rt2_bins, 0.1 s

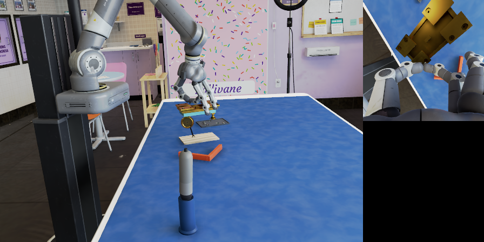R 444 107 185, -17 20 -97, 93 -31 -22, 0, tips 0 -12 158, 30 105 171, 0 9 159, -30 105 171. Base. Camera 780 -1210 504, -26 92 -28, 96 26 -6

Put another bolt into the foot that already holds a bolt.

0 128 128 126 128 128 128 255 128 128 128 128 128 128 128 128 128 128 128 128 128 128 128
